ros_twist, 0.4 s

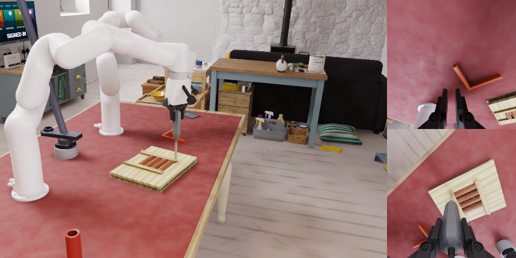R 503 39 244, -1 0 -100, -63 -78 0, 33. L 379 468 149, -18 -18 -97, 72 -69 0, 13. Camera 899 -1329 713, -22 91 -35, 97 25 4

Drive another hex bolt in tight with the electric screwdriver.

right_twist: {linear: {x: 0.000, y: 0.000, z: 0.000}, angular: {x: 0.00, y: 0.00, z: 0.00}}
right_gripper: {position: 0.020}
left_twist: {linear: {x: 0.000, y: 0.000, z: 0.000}, angular: {x: 0.00, y: 0.00, z: 0.00}}
left_gripper: {position: 0.013}
